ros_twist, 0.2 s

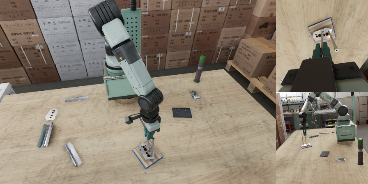R 463 54 149, 0 0 -100, 97 24 0, 9. Camera 904 -67 800, -75 13 -65, 18 98 -1

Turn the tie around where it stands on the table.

twist: {linear: {x: 0.000, y: 0.000, z: 0.000}, angular: {x: 0.00, y: 0.00, z: 0.00}}
gripper: {position: 0.022}
